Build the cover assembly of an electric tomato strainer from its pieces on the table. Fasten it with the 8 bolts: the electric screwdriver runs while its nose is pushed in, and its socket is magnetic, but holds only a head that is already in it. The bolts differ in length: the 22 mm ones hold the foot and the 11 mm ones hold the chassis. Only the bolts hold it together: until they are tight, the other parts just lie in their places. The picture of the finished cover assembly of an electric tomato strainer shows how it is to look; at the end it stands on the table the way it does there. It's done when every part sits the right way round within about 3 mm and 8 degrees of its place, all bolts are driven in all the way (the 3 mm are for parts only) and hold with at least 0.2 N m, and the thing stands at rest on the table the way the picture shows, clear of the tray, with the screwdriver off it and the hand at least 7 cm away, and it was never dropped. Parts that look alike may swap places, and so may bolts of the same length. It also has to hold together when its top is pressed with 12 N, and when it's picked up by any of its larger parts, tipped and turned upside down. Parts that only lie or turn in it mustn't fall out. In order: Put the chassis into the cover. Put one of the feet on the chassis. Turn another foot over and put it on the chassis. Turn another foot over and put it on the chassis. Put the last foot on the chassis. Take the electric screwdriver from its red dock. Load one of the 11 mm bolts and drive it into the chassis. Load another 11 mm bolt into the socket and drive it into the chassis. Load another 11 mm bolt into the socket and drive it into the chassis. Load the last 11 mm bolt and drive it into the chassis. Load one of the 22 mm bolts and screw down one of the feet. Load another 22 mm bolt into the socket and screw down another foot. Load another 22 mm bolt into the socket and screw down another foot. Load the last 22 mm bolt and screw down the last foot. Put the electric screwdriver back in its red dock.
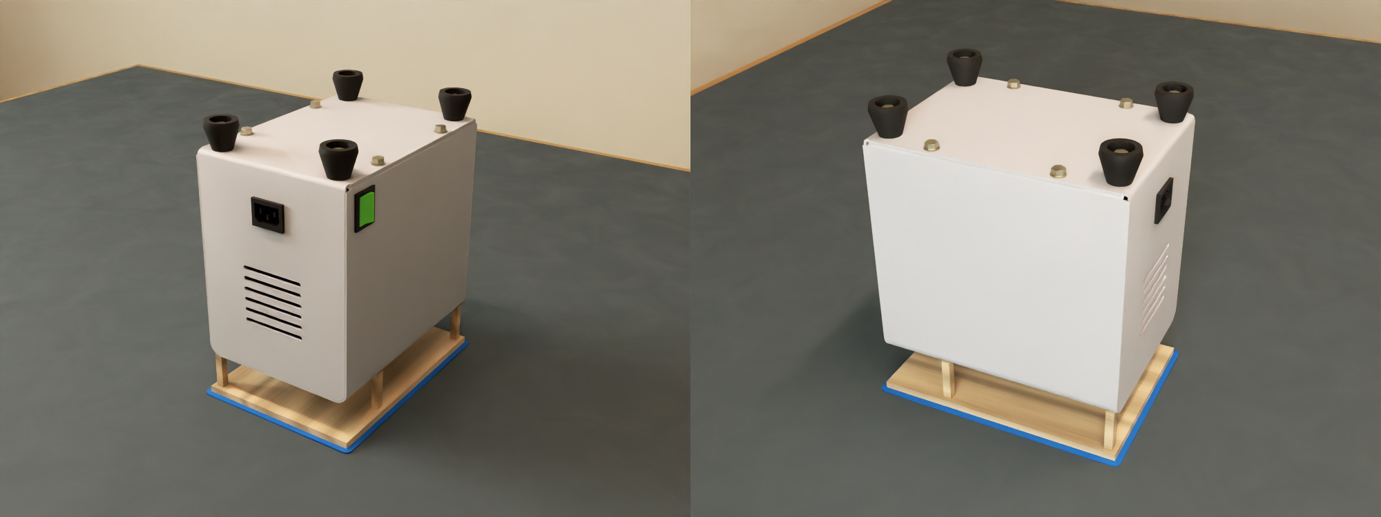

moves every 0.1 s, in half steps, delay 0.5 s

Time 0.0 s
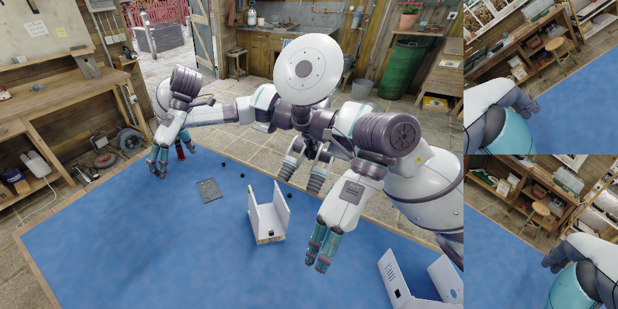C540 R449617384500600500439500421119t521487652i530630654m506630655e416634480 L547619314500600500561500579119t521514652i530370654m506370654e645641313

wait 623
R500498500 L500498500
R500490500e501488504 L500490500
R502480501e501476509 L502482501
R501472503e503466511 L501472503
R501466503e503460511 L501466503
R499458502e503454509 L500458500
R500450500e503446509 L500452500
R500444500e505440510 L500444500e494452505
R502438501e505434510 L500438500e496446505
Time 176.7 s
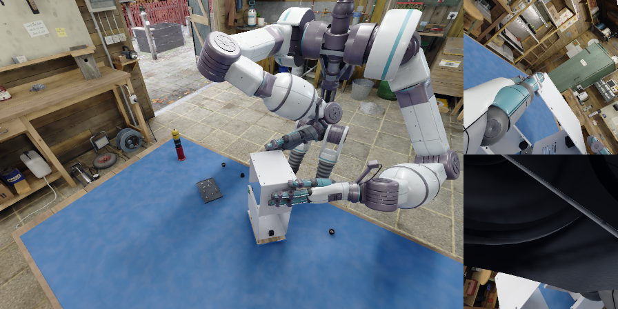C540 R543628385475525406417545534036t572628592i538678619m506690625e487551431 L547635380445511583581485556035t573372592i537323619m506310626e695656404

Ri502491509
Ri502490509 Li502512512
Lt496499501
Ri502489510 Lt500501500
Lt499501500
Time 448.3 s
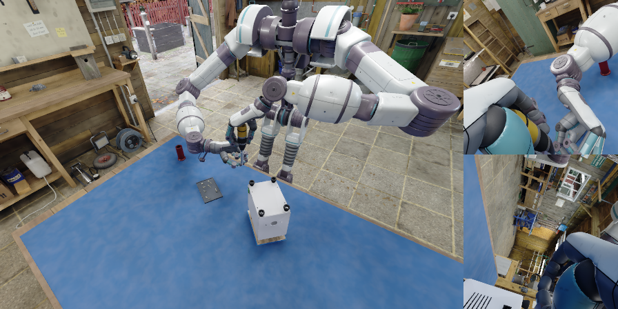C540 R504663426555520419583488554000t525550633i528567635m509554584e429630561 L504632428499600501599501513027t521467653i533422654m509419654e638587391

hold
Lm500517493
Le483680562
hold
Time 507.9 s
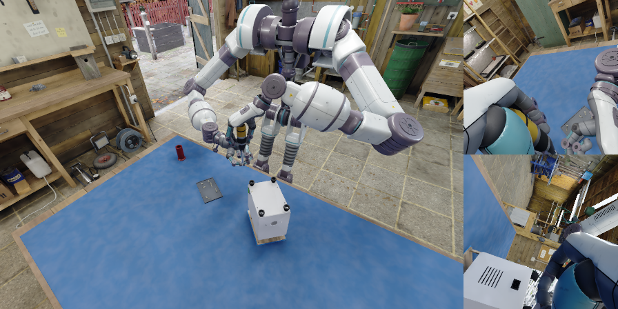C540 R504663425515519403598488513000t525550633i528567635m509556579e436638580 L503631427501600501598499520027t522467653i534422654m508419654e633613400

L501500504
hold
L499502502
hold
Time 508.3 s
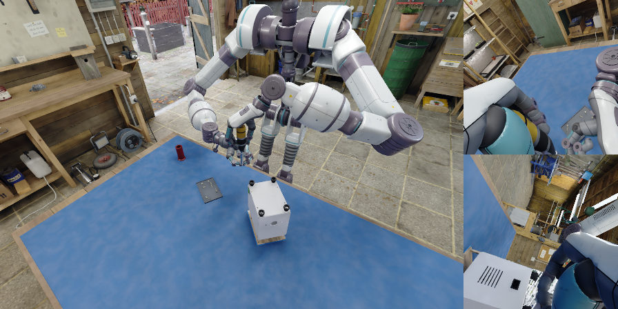C540 R504663425515519403598488513000t525550633i528567635m509556579e436638580 L503631426501600501598499520027t522468653i533422654m509419654e633613400

L501500498
Rt500504498
hold
hold
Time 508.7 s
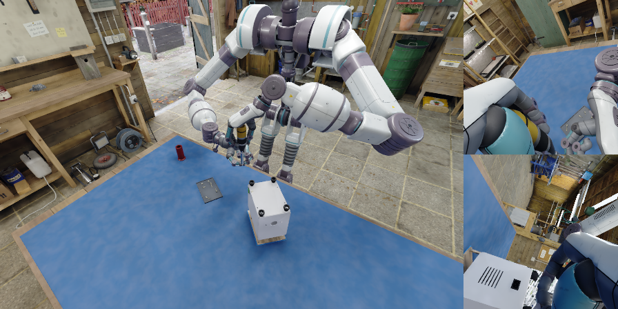C540 R504663425515519403598488513000t525550633i528567635m509556579e436638580 L503632427501600501598499520027t522468653i533422654m509419654e633613400

Le493532515
hold
hold
hold
L499500502
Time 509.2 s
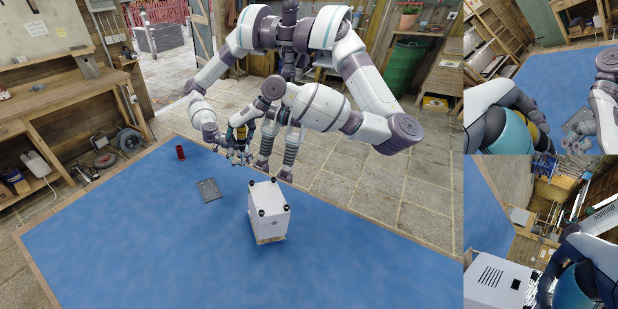C540 R504663425515519403598488513000t525550633i528567635m509556579e436638580 L503632426501600501598499520027t522468653i533422654m509419654e634613400

R500502500t499503499i500497498
R498508499
R497514501t500502499
R499520502 Li498514495
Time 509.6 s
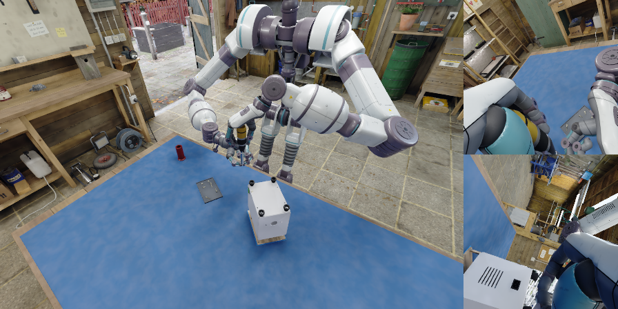C540 R504663425515519403598488513000t525550633i528567635m509556579e436638580 L503632426500600501598499520027t522468653i533422654m509419654e633617402

R500522500i501497498m500500501 Lm499517493
R500524500t500502499i500498499 Lt502468490
R500522500m500500502 Lt502469490
hold
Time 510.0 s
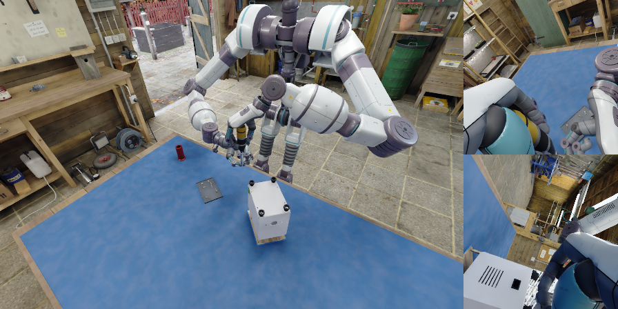C540 R504663425515519403598488513000t525550633i528567635m509556579e436638580 L503632427501600501598499520027t522468653i533422654m509419654e632617402

hold
Ri500499500 Li497513496
Rm500500501
hold
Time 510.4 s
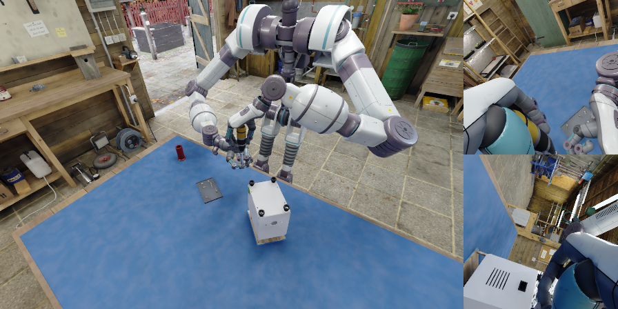C540 R503668425515519403598488513000t525551633i528565634m509556579e438641580 L503632427501600501598499520027t522468653i534422654m509419654e632617402

Rt500502499
Lt502470490
hold
hold
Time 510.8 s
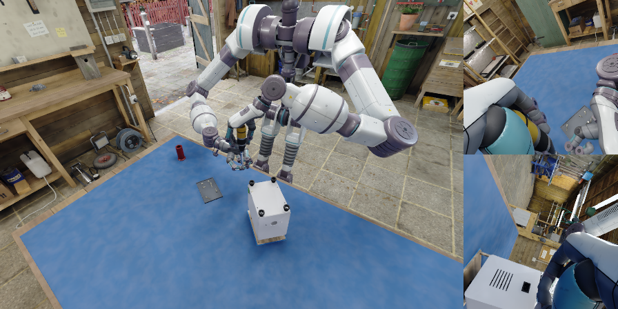C540 R503670425515519403598488513000t524551633i528565634m509556581e439641580 L503632427501600501598499520027t522468653i534422654m509419654e632617402

hold
hold
hold
hold
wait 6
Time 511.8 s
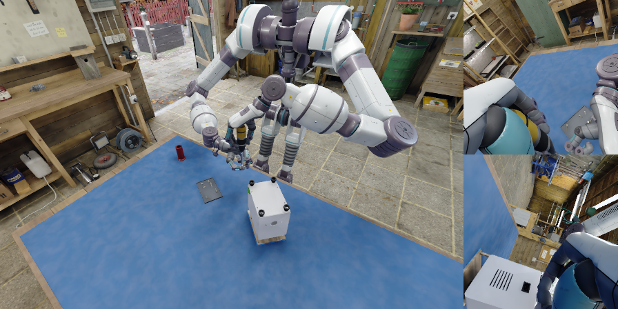C540 R503670425515519403598488513000t524551633i528565634m509556581e439641580 L503632427501600501598499520027t522468653i533422654m509419654e632617402

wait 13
Lm500516493
hold
hold
hold
hold
hold
hold
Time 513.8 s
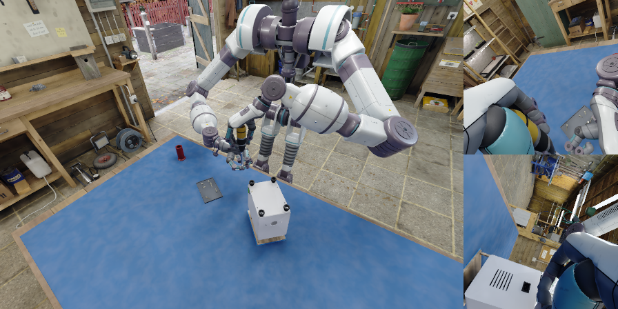C540 R503670425515519403598488513000t524551633i528565634m509556581e439641580 L503632427501600501598499520027t522468653i533422654m509419654e632617402

hold
hold
hold
hold
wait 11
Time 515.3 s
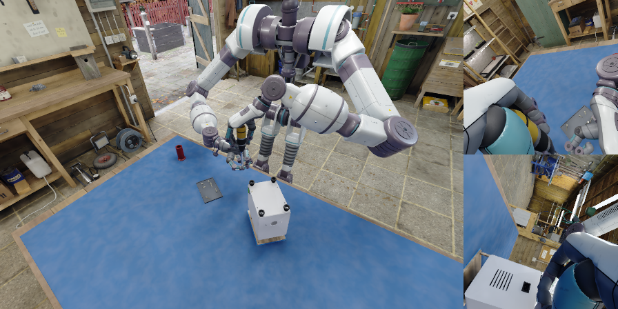C540 R503670425515519403598488513000t524551633i528565634m509556581e439641580 L503632427501600501598499520027t522468653i533422654m509419654e632617402

Lt502469490
hold
hold
hold
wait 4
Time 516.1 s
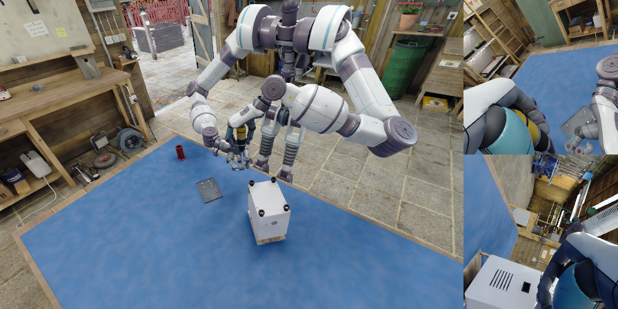C540 R503670425515519403598488513000t524551633i528565634m509556581e439641580 L503632427501600501598499520027t522468653i533422654m509419654e632617402

hold
hold
hold
Lt503470490
hold
hold
Lt503469490
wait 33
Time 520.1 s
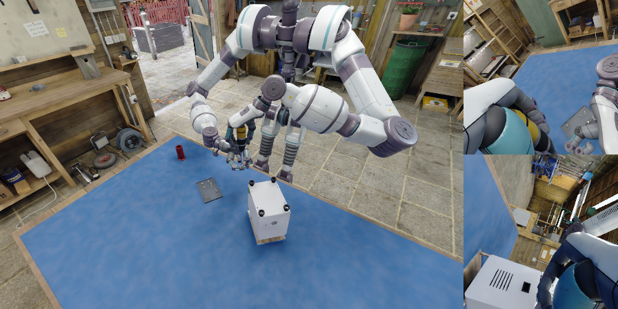C540 R503670425515519403598488513000t524551633i528565634m509556581e439641580 L503632427501600501598499520027t522468653i533422654m509419654e632617402

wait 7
R493506515502500501500t500501499i500501500m500499502 L503488497
R485512533508502500500t500497500i500503501m500501504 L507476492
R473518531517504499500t500494500i499506501m500499508 L517474478
R464522516528508498500t500494501i499506501m500500508 L528484465
R459522504534510498500m500500507 L534490452
R454518498536510499500m500500504 L541492444
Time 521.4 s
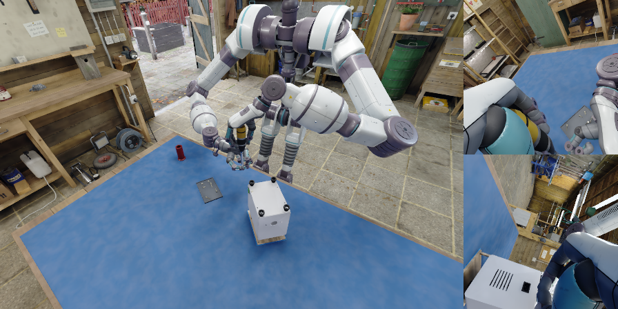C540 R503670426515520403598488513000t524551633i528565634m509555582e439641581 L503631426501600501598499520027t522468653i533422654m509419654e633617402

R453518498538510499500 L544492440499500502500
R453518498538510499500 L544492438
R453518498538508499500 L544492440
R454518498538508499500 L543492442
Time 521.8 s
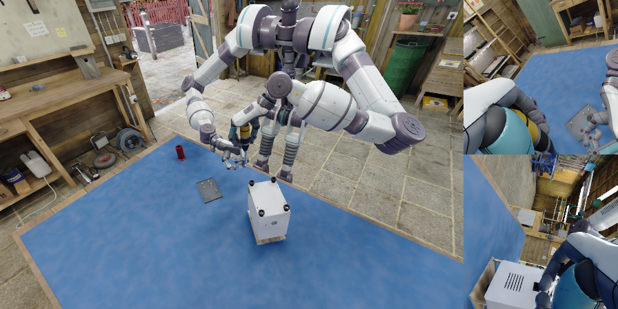C540 R496675431510537408599485505000t524545633i527572635m509555591e430630582 L509628420501600501598499520027t522468653i533422654m509419654e639612401

R454518498538510499500 L541492442
R456520499538510499500 L539492441
R456520499538510499500 L538494439
R455520496538510499500 L539496441498500499500
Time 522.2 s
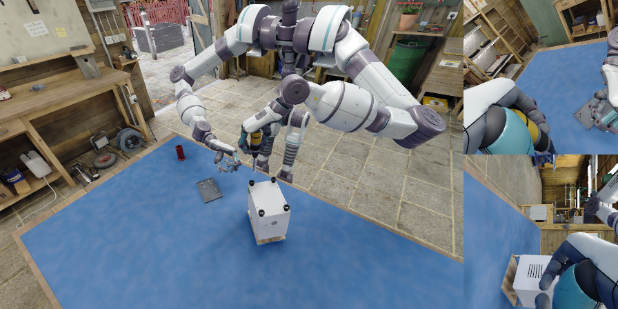C540 R485680431504560420599484494000t524545633i527572635m509555593e418613573 L518627407500600500598500520027t522468653i533422654m509419654e652606403

R455522496539510497500 L539494443m499516494
R453524496538510499500 L541492444
R456526494538510499500 L540494446
R456526493536510499500 L542496446e536468511
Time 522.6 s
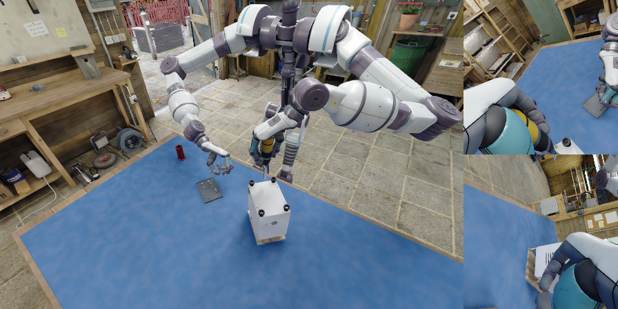C540 R477685432500577437598487483000t524545633i527573635m509555593e413601565 L525626395500600500598500520027t522468653i533422654m509419654e660601404

R458526493536510499500 L535508456497498501500t503470490
R456524494538510499500 L522522471
R456530499538510499500 L511532487500500500500
R455532496534510500500 L501526496m499517493
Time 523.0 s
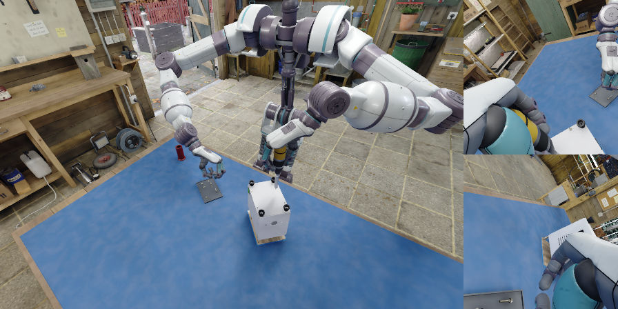C540 R465691432497593463596492472000t524545633i527573635m509555593e411591551 L535625381500600500598500520027t522467653i533422655m509419654e669595407

R469536499523506501500 L498514499
R488540505512502502500
R500530508 Lt503469490
R501510503
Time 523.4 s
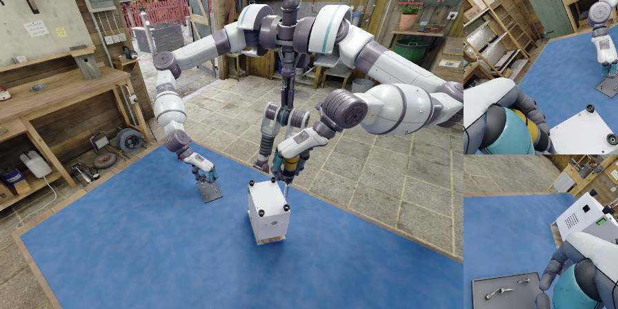C540 R456698432497599490593499464000t524545633i527573635m509555593e413589539 L540629374500600499598501520027t522467653i533422655m509419654e674592409

hold
hold
hold
hold
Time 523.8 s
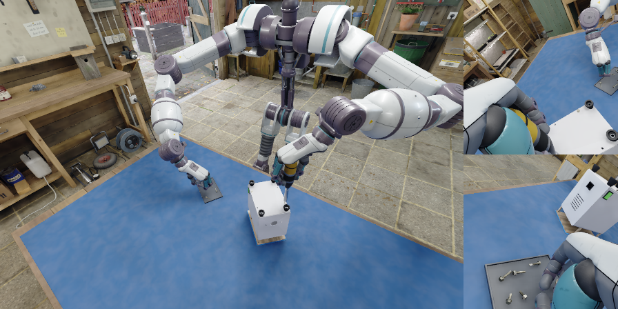C540 R452705433497600502592504461000t524545633i527573635m509555593e415592533 L540632374500600499598501520027t522467653i533421655m508419654e674593409

Lt503470490
hold
hold
hold
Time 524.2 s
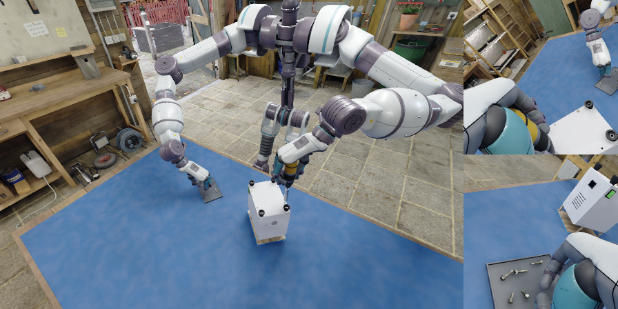C540 R452705433496600501592504461000t524545633i527573635m509555593e416592533 L540632374500600499598501520027t522467653i533421655m508419654e674593409

Lt503469490
hold
hold
hold
Lt503470490
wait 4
Li498514495
hold
hold
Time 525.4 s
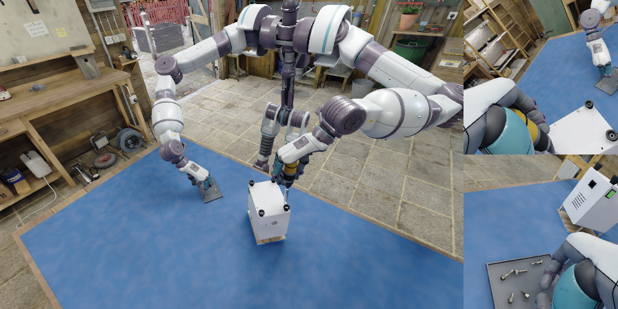C540 R452705433496600501592504461000t524545633i527573635m509555593e416591533 L540631374500600499598501520027t522467653i533421655m508419654e674593409

Lt502469490
hold
hold
hold
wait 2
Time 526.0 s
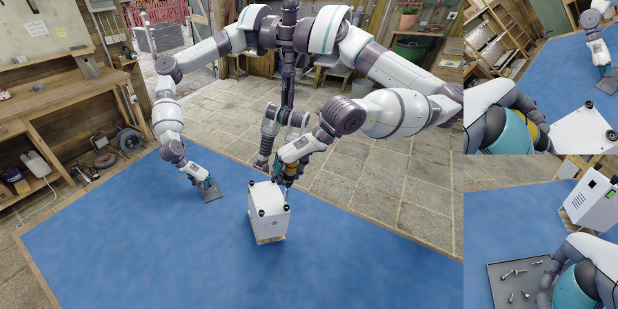C540 R452705433496600501592504461000t524545633i527573635m509555593e416591533 L540631374500600499598501520027t522467653i534422654m508419654e674593409

hold
hold
hold
hold
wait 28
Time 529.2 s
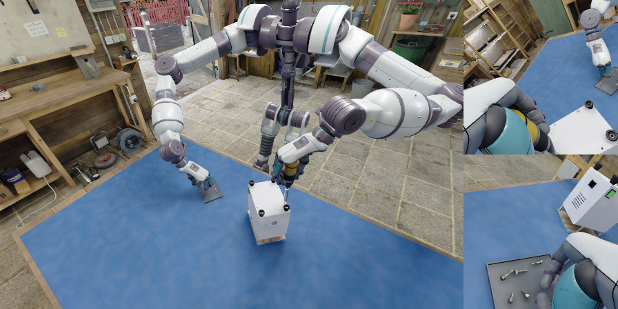C540 R452705433496600501592504461000t524545633i527573635m509555593e416591533 L540631374500600499598501520027t522467653i534422654m508419654e674593409

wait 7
L499498502
L501502503
L501506504
L501504504
L501502504
L501502503
L500504500
L500498500
hold
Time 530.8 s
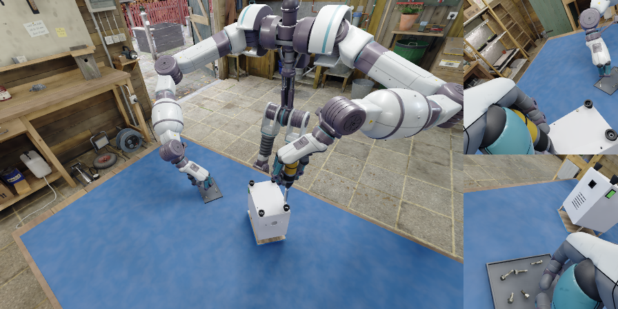C540 R452705433496600501592504461000t524545633i527573635m509555593e416592533 L540633375500600499598501520027t522467653i534422654m508419654e674593409

hold
hold
hold
Li497514496
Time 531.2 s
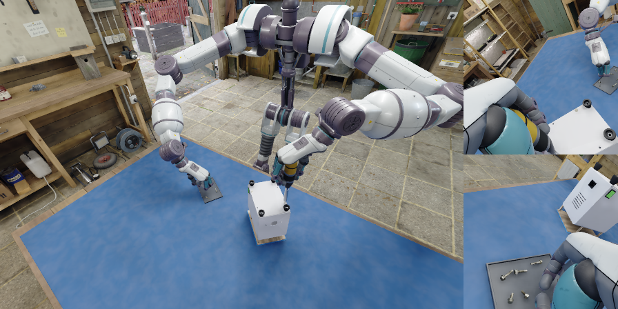C540 R452705433496600501592504461000t524545633i527573635m509555593e416591533 L540633375499600499598501520027t522467653i534422654m508419654e675593410

Lm500518493
hold
Li498515495
Lt502470490m500517493
Li498514495
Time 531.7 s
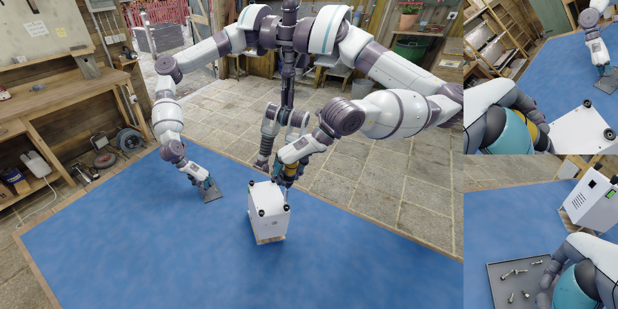C540 R452705433496600501592504461000t524545633i527573635m509555593e416592533 L540633375500600499598501520027t521467653i534422654m508419654e675593410

hold
Lt502471491
hold
hold
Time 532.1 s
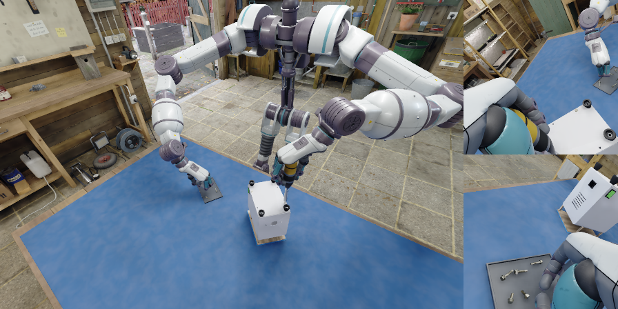C540 R452705433496600501592504461000t524545633i527573635m509555593e416591533 L540633375499600499598501520027t521467653i533421655m508419655e675593410

hold
hold
Lt503470491
hold
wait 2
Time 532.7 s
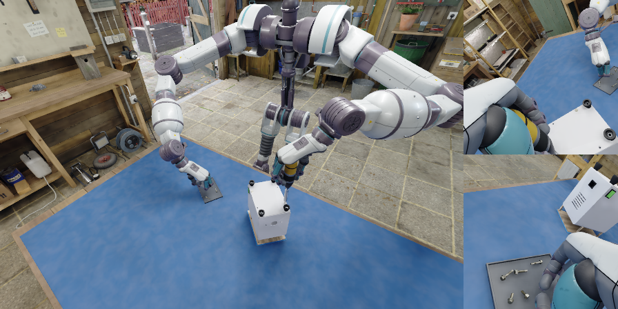C540 R452705433496600501592504461000t524545633i527573635m509555593e416592533 L540633375500600499598501520027t521468653i533422654m509419655e675593410

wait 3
Li498513496
Lt503471491m499516493
hold
hold
Lt504470490m500517493
hold
Li497514495
Lt503469490
hold
hold
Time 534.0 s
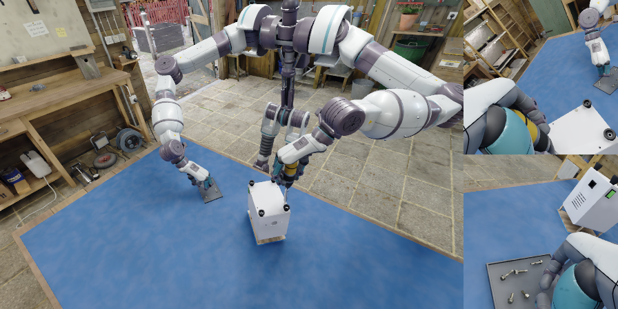C540 R452705433496600501592504461000t524545633i527573635m509555593e416591533 L540633375500600499598501520027t521468653i534422654m508419654e675593410

hold
hold
L499498497
hold
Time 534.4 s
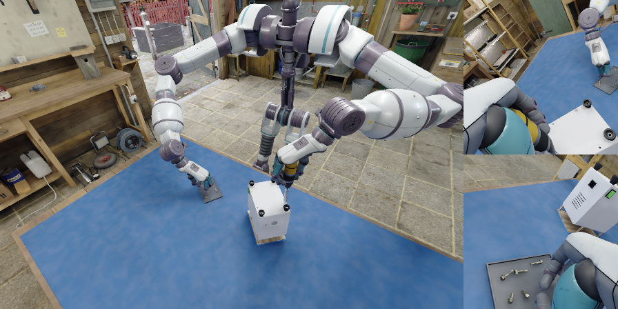C540 R452705433496600501592504461000t524545633i527573635m509555593e416591533 L540633375500600499598501520027t522468653i533422654m509419654e675593410

L502498501
hold
L501498504
hold
L497500501
L496498499
L499498497
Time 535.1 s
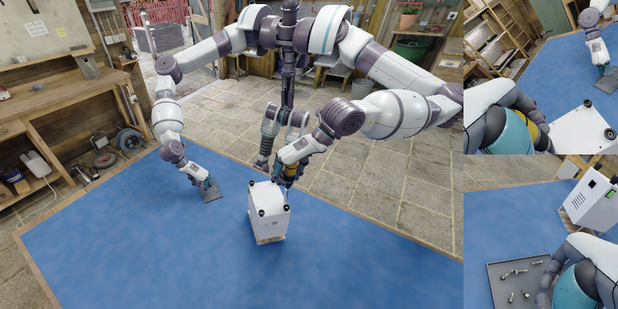C540 R452705433496600501592504461000t524545633i527573635m509555593e416592533 L540633375500600499598501520027t522468653i533422654m509419654e674593410

L501500498
L502502501
L501502503
hold
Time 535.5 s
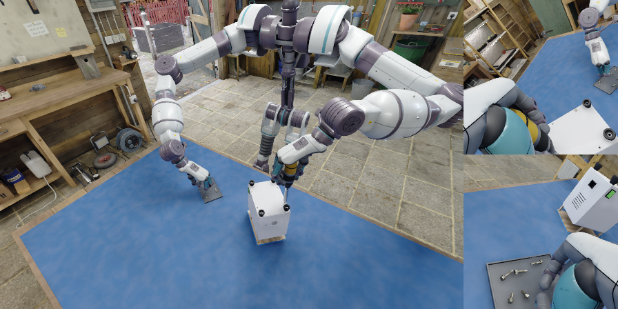C540 R452705433496600501592504461000t524545633i527573635m509555593e416591533 L540633375500600499598501520027t522468653i533422654m509419654e674593410

L500502500
L500502500
L500502500
L500498500
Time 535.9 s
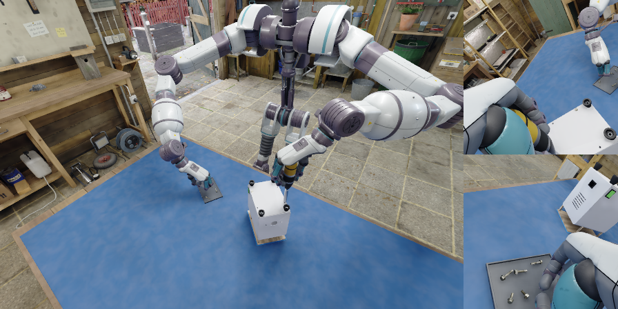C540 R452705433496600501592504461000t524545633i527573635m509555593e416591533 L540634375500600499598501520027t522468653i533422654m509419654e674593410

hold
hold
hold
hold
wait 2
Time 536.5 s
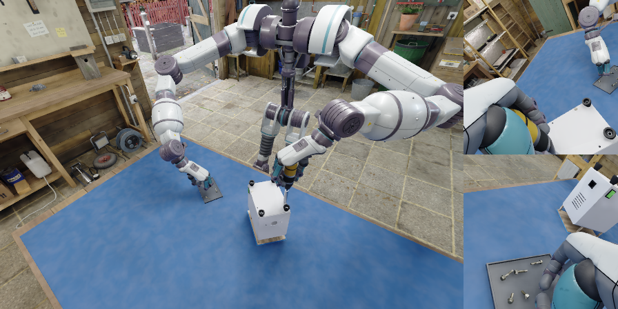C540 R452705433496600501592504461000t524545633i527573635m509555593e416592533 L540634375500600499598501520027t522468653i533422654m509419654e674593410

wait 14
L500502500
L500504500
L500506500
L500508500t503468489
hold
L500506500
Lm499518492
L502506501
L502506501t503468489
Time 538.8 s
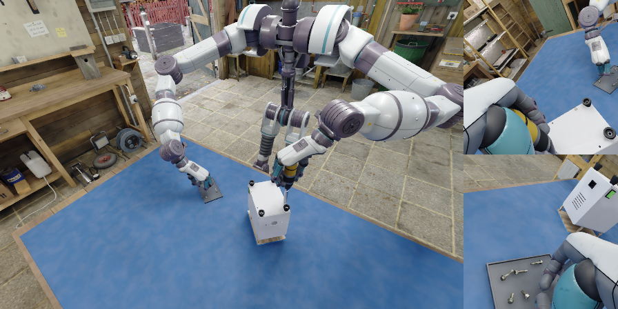C540 R452705433496600501592504461000t524545633i527573635m509555593e416592533 L540635375499600499598501520027t522467653i533422654m509419654e674593410

Lt503467489i498515495
Lt503466488
hold
Lt503467489i497515495e497516503
